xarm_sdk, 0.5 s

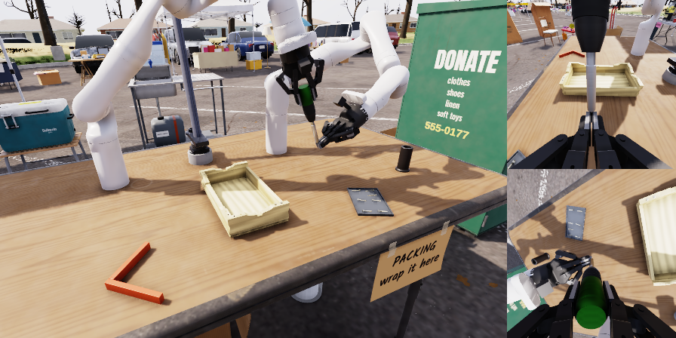R 422 225 314, -1 34 -94, -33 -89 -31, 33. L 419 303 162, 0 -87 -49, -100 -1 1, 2. Camera 1073 -218 460, -83 35 -43, 41 91 -4
right.set_servo_cartesian([421.6, 224.9, 313.8, -161.6, 6.8, -18.1])
right.set_gripper_position(328)
left.set_servo_cartesian([418.7, 302.8, 162.3, 179.4, -60.7, -89.1])
left.set_gripper_position(17)

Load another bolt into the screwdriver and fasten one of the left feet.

right.set_servo_cartesian([421.9, 225.0, 314.7, -161.9, 7.7, -20.4])
right.set_gripper_position(4)
left.set_servo_cartesian([418.9, 303.2, 162.2, 179.4, -60.7, -89.1])
left.set_gripper_position(0)
